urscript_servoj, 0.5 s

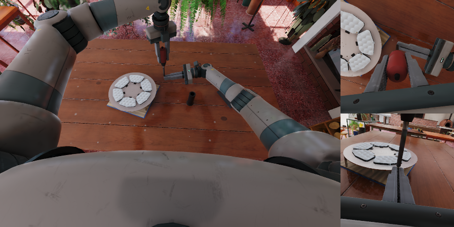R joints 49 14 -60 46 -45 67 -104, 673 57 94, -10 98 -18, 100 10 0, 2. L joints 83 19 -82 83 -97 95 -88, 671 67 241, 0 0 -100, 49 -87 0, 36. Torso joints 769. Base. Camera 119 3 712, 43 2 -90, 5 -100 0
servoj([0.8494, 0.2450, -1.0440, 0.7959, -0.7854, 1.1717, -1.8112]) # right
rq_move(251) # right
servoj([1.4532, 0.3398, -1.4341, 1.4515, -1.7003, 1.6542, -1.5294]) # left
rq_move(182) # left
set_torso([0.769])
set_base([0.000, 0.000, 0.0000])

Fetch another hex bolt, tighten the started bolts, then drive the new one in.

servoj([0.8479, 0.2458, -1.0402, 0.7984, -0.7797, 1.1745, -1.8127]) # right
rq_move(255) # right
servoj([1.4527, 0.3388, -1.4354, 1.4494, -1.7006, 1.6542, -1.5302]) # left
rq_move(255) # left
set_base([0.000, 0.000, 0.0001])
